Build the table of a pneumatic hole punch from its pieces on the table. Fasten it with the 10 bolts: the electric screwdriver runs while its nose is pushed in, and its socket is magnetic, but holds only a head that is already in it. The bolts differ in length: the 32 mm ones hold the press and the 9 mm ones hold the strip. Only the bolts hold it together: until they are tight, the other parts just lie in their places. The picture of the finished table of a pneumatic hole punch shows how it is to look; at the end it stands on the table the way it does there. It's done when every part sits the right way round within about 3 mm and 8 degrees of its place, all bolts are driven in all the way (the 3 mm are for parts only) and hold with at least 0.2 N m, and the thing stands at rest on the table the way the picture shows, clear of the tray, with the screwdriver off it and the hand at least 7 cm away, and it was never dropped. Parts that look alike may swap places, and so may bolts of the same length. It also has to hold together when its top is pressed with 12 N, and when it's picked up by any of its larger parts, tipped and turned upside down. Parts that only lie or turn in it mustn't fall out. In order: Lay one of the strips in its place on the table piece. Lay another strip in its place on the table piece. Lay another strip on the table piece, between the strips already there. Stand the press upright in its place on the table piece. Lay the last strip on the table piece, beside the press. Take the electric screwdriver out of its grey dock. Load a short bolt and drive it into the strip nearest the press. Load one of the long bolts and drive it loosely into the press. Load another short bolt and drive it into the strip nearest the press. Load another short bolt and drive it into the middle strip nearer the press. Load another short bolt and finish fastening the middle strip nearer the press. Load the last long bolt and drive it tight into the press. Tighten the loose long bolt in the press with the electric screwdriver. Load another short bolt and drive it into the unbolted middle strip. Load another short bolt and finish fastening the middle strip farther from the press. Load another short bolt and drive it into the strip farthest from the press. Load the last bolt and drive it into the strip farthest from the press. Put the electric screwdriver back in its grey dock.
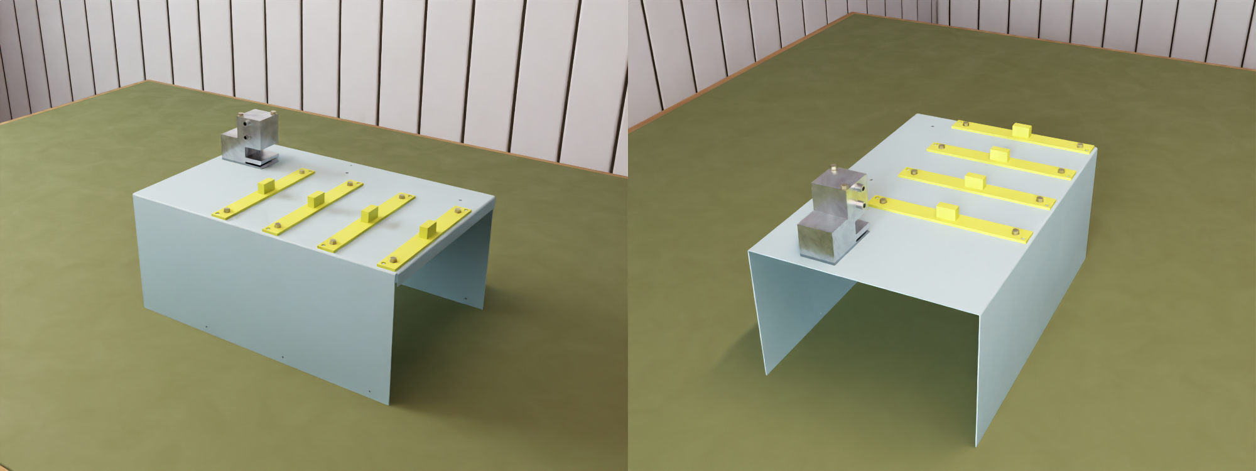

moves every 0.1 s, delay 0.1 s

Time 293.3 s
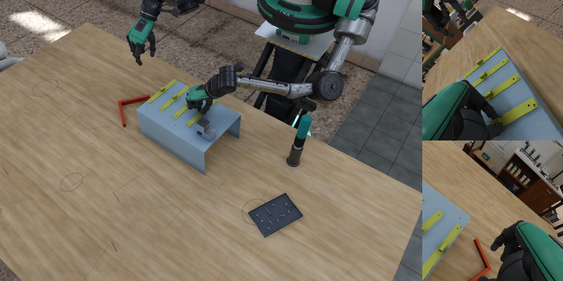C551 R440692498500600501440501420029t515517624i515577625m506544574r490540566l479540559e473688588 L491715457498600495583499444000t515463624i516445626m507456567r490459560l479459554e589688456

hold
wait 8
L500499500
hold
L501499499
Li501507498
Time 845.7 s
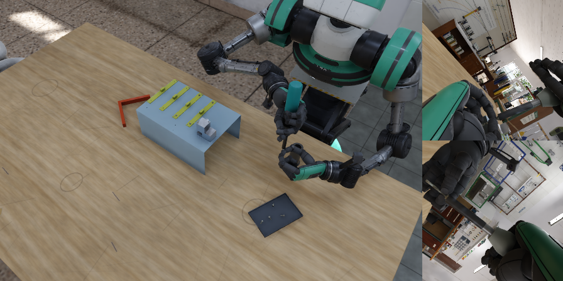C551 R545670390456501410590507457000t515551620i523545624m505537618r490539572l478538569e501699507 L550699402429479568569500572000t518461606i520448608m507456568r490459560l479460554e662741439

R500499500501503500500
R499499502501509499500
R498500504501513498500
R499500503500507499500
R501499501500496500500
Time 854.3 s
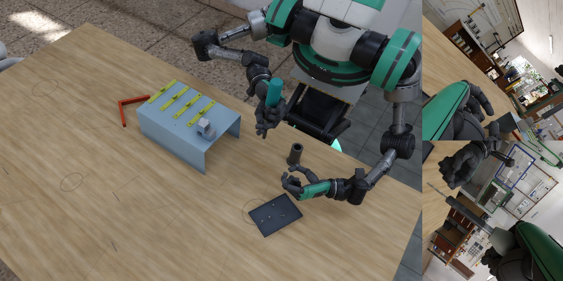C551 R532670396454511412588515456000t515551620i523545624m505537618r490539572l478538569e494690517 L554714394428492569569500572003t518466606i518441608m507456574r491460566l479461560e664739435

R452496521516500503500e493478522 L497513484479501479500
R451495520516500503500 L496511486482501481500
R454498519515501502500 L494511487483500482500
R460505517513501502500 L493514486481500481500
R471512513510500501500 L493515485480500480500
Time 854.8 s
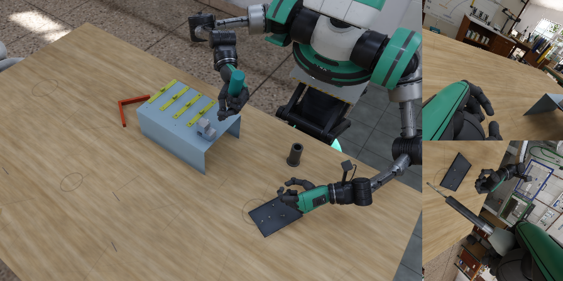C551 R507670407453531418587531462000t515551620i523545624m505537618r490539572l478538569e491680528 L552723386435540565571501570003t518466606i518441608m507456574r491460566l479461560e665728421

R485513508506500501500 L494513486482501482500
R497511503 L495511487483501482500
L495513486481501481500
R501501501 L494515484479500479500
R500499501 L493517484479500478500
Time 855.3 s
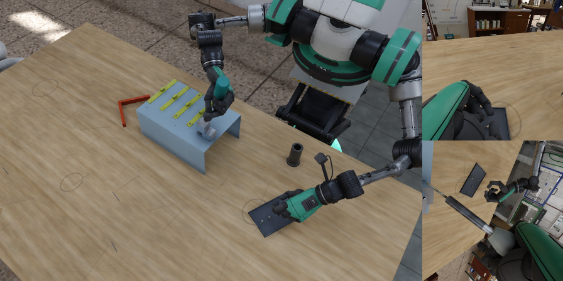C551 R498676412452539422586537466000t515551620i523545624m505537618r490539572l478538569e490681531 L549733377459580543572500569003t518466606i518441608m507456574r491460566l479461560e659719412

L494515487481501481500
L495511491486501486500
L497506495491500491500
hold
hold
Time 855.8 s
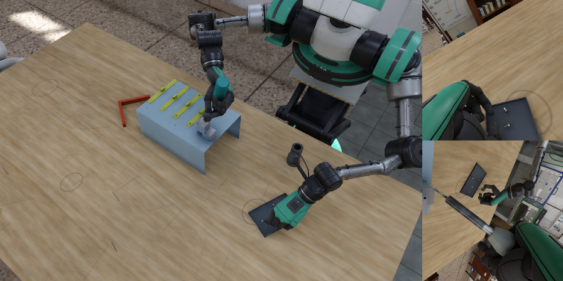C551 R497676412452539422586537465000t515551620i523545624m505537618r490539572l478538569e490681531 L547741370485597518573499568003t518466606i518441608m507456574r491460566l479461560e650714408

L500499501
hold
hold
hold
hold
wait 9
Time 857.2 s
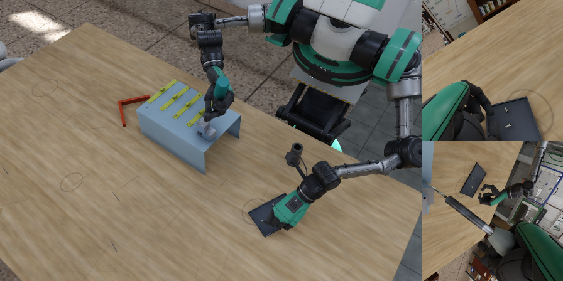C551 R497676412452539422586537465000t515551620i523545624m505537618r490539572l478538569e490681531 L547741370486598516573499569003t518466606i518441608m507456574r491460566l479461560e650714408

hold
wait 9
R500498500
R498499498
R496499495
R494500493
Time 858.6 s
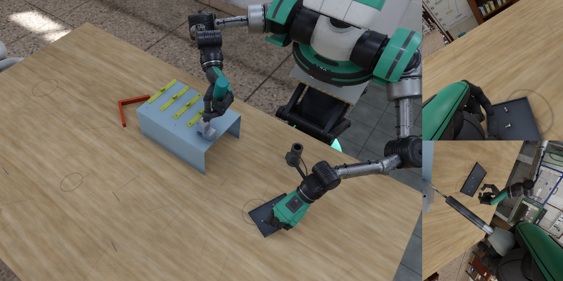C551 R497676411452539422586537465000t515551620i523545624m505537618r490539572l478538569e490681531 L547741370486598516573499569003t518466606i518441608m507456574r491460566l479461560e650714408

R494500492
R494499493
R496499494
R498499497
R500500499
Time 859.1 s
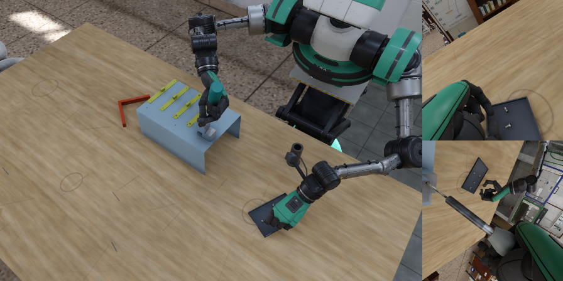C551 R494677407452540422586537465000t515551620i523545624m505537618r490539572l478538569e491681527 L547741370486598516573499569003t518466606i518441608m507456574r491460566l479461560e650714408

R500500501
R501501501
hold
hold
R500499501
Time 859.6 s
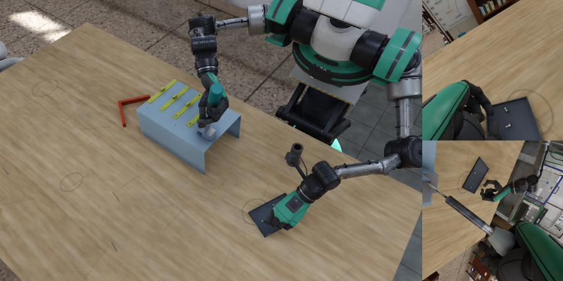C551 R493677407452539422586537465000t515551620i523545624m505537618r490539572l478538569e491681527 L547741370486598517573499569003t518466606i518441608m507456574r491460566l479461560e650714408

R500499500
R500499500
hold
R502499500
hold
hold
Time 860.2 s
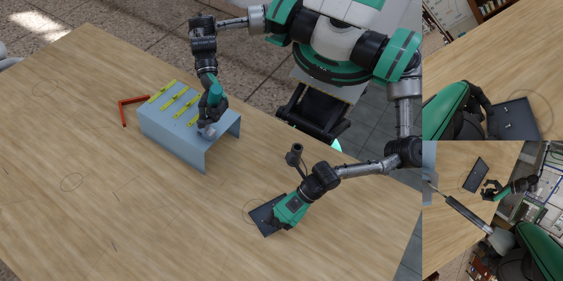C551 R493678407452539422586537465000t515551620i523545624m505537618r490539572l478538569e491681527 L547741370486598517573499569003t518466606i518441608m507456574r491460566l479461560e650714408

R501498501
hold
R500499500
hold
R500498502499500499500
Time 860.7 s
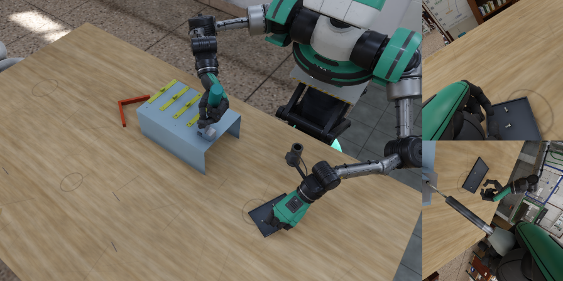C551 R493678407452539422586537465000t515551620i523545624m505537618r490539572l478538569e491681526 L547741370486598516573499569003t518466606i518441608m507456574r491460566l479461560e650714408

R500495506495500498500
R498491511491500497500
R498489515487500497500e498505529
R498489517486500497500
R497491517486500497500
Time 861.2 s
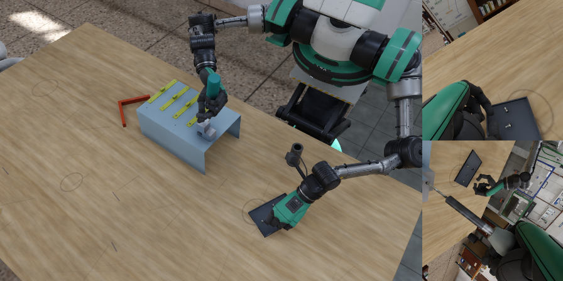C551 R493675410453531418587530461000t515551620i523545624m505537618r490539572l478538569e490683534 L547741370486598517573499569003t518466606i518441608m507456574r491460566l479461560e650714408

R496493516486500496500
R496494516487500497500
R496495515489500497500
R498496509
R499497503498500499500
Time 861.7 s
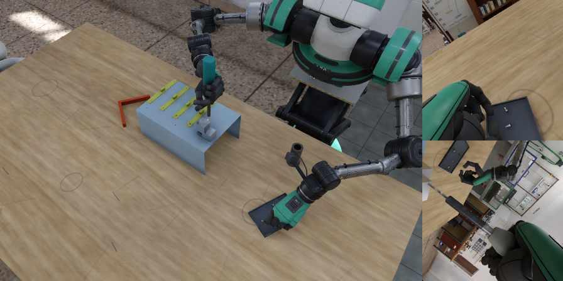C551 R491671419453511412588514455000t515551620i523545624m505537618r490539572l478538569e492686549 L547741370486598517573499569003t518466606i518441608m507456574r491460566l479461560e650714409

R501498500500500500500
hold
hold
R500499501
hold
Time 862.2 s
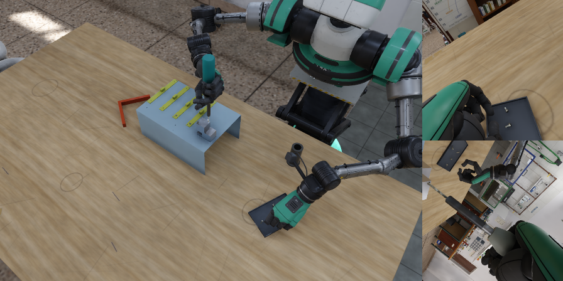C551 R491670419453511412588514455000t515551620i523545624m505537618r490539572l478538569e492686551 L547741370486598516573499569003t518466606i518441608m507456574r491460566l479461560e650714409

R500501500
R501503500
R502505501
R501504502
R501504502
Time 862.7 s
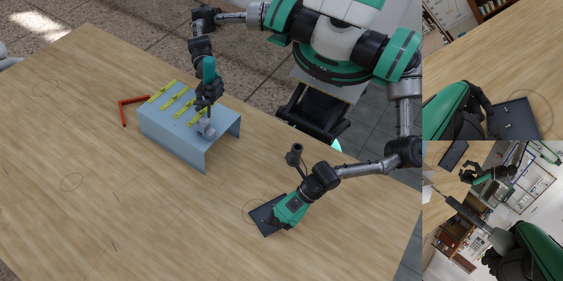C551 R491672419453511412588514455000t515551620i523545624m505537618r490539572l478538569e492687551 L547741370486598516573499569003t518466606i518441608m507456574r491460566l479461560e650714409

R501504501
R500505500
R500504500
R500503501
R501502501
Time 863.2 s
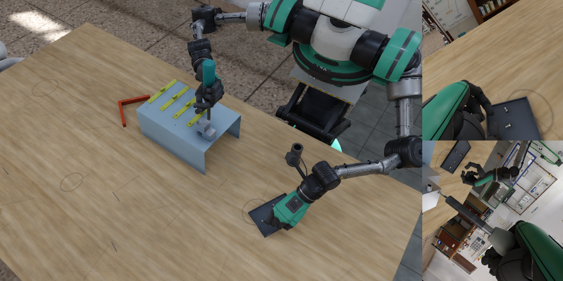C551 R491675419453511412588514455000t515551620i523545624m505537618r490539572l478538569e492687552 L547741370486598516573499569003t518466606i518441608m507456574r491460566l479461560e650714409

R501501501
hold
hold
R500500500
hold
R501500500
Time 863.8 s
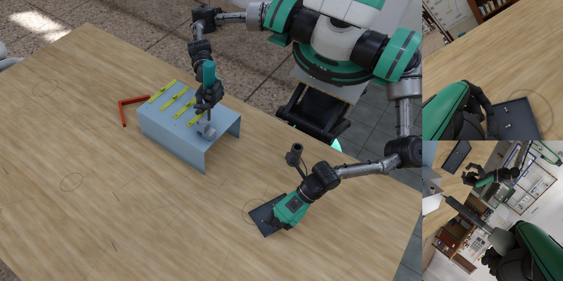C551 R491676419453511412588514455000t515551620i523545624m505537618r490539572l478538569e492688552 L547741370486598516573499569003t518466606i518441608m507456574r491460566l479461560e650714409

hold
R501500501
hold
hold
hold
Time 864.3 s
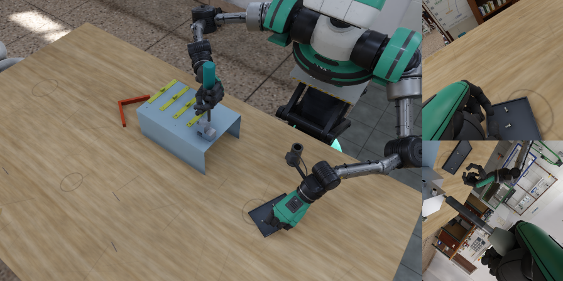C551 R491676419453511412588514455000t515551620i523545624m505537618r490539572l478538569e492688552 L547741370486598516573499569003t518466606i518441608m507456574r491460566l479461560e650714409

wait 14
Ri490476485
hold
R500500501
R500502501i490475484
R500504501
R501505500
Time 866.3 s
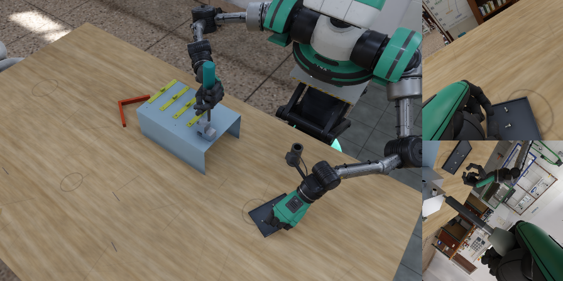C551 R491676419453510412588514455000t515551620i524546624m505537618r490539572l478538569e493688552 L547741370485598516573499569003t518466606i518441608m507456574r491460566l479461560e650714409

R500504500
R500504500 L500500500
hold
hold
R500504500
